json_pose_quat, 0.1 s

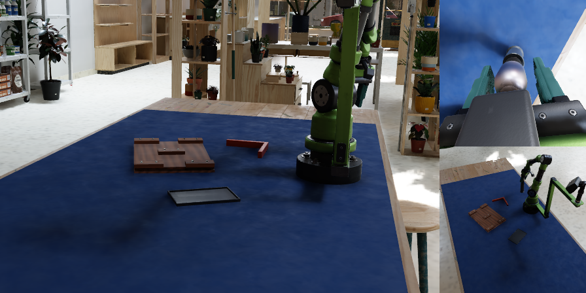R -39 -289 154, 15 -24 -96, -85 -53 0, 60. Camera -34 1545 434, 20 -95 -23, -98 -21 2
{"arm": {"position": [-0.039, -0.289, 0.154], "rotation": [0.071, 0.867, -0.477, 0.127], "gripper": 0.060}}

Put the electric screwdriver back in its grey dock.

{"arm": {"position": [-0.057, -0.260, 0.168], "rotation": [0.071, 0.867, -0.477, 0.126]}}
